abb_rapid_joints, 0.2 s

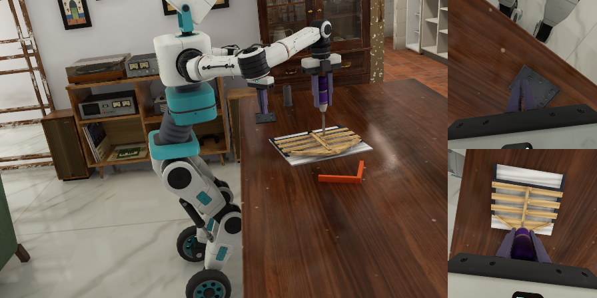R joints 102 64 -90 91 -84 100 -61, 474 -388 194, 0 0 -100, 100 -2 0, 35. L joints 71 28 -80 113 -106 97 112, 379 76 52, 2 1 -100, -49 87 0, 6. Torso joints 304. Base. Camera -128 -1794 663, 14 92 -37, 97 -20 -13
T_ROB_R: MoveAbsJ [101.6,63.7,-90.3,91.2,-84.2,99.7,-60.7], vmax, fine, tool0;
T_ROB_R: g_MoveTo 35.3;
T_ROB_L: MoveAbsJ [71.1,27.8,-80.5,113.2,-106.4,97.0,112.3], vmax, fine, tool0;
T_ROB_L: g_MoveTo 6.1;
Set_torso [304.1];
Set_base [0.0,0.0,0.0];

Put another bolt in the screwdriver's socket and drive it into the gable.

T_ROB_R: MoveAbsJ [100.5,65.5,-90.3,87.5,-85.9,99.1,-66.3], vmax, fine, tool0;
T_ROB_R: g_MoveTo 0.4;
T_ROB_L: MoveAbsJ [69.1,28.3,-80.9,112.7,-107.7,95.8,116.0], vmax, fine, tool0;
T_ROB_L: g_MoveTo 8.1;
